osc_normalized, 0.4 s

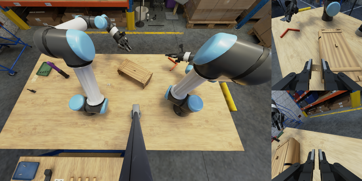R 531 -300 173, 51 75 -41, 53 -66 -53, 8. L 562 75 221, -45 -68 -58, -83 56 0, 21. Camera -103 0 839, 38 0 -93, 1 -100 0

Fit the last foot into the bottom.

[0.012, -0.518, -0.107, -0.073, 0.516, -0.238, 0.79, -0.108, 0.239, -0.096, 0.363, -0.249, 0.033, 0.99]
